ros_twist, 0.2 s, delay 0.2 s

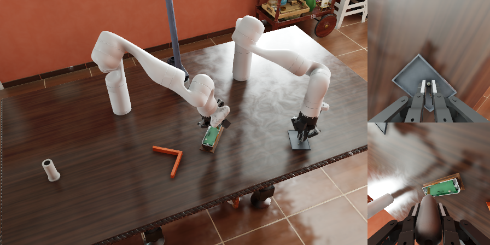R 456 -17 164, -37 34 -87, 30 -84 -46, 35. L 581 350 31, 0 -1 -100, 92 39 0, 10. Camera 1359 -447 1132, -68 23 -70, 36 93 -4

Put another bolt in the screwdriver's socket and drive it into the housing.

right_twist: {linear: {x: 0.000, y: -0.002, z: 0.000}, angular: {x: 0.00, y: 0.00, z: 0.00}}
right_gripper: {position: 0.026}
left_twist: {linear: {x: 0.007, y: -0.011, z: 0.037}, angular: {x: -0.53, y: -0.22, z: 0.03}}
left_gripper: {position: 0.009}
